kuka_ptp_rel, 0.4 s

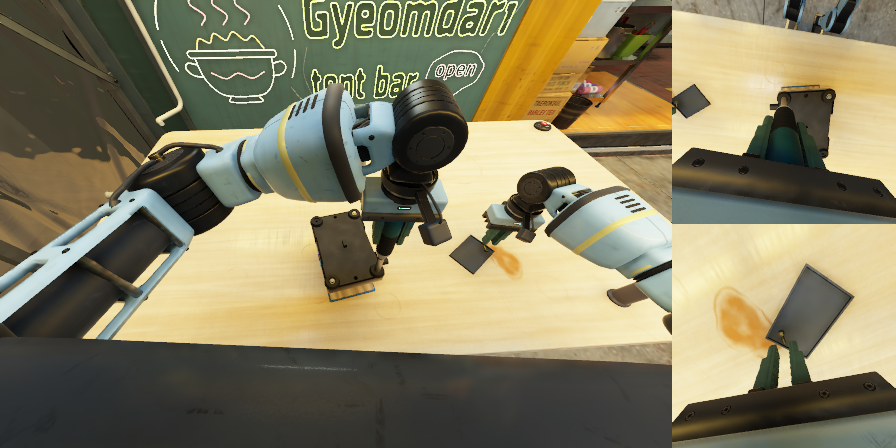R joints 74 51 -55 76 67 -87 24, 538 -425 43, -1 0 -100, 10 100 0, 15. L joints 104 -2 -73 94 81 -108 93, 399 -82 245, 1 0 -100, 0 100 0, 31. Torso joints 436. Base. Camera 171 3 579, 60 2 -80, 4 -100 0

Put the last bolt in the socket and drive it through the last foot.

R: PTP_REL {A1 -0.74, A2 0.11, A3 -0.01, A4 0.22, A5 -0.34, A6 1.13, A7 -0.38}
R: GRIP(10.0)
L: PTP_REL {A1 0.86, A2 -0.26, A3 0.89, A4 -0.37, A5 0.78, A6 -0.82, A7 0.00}
L: GRIP(0.0)
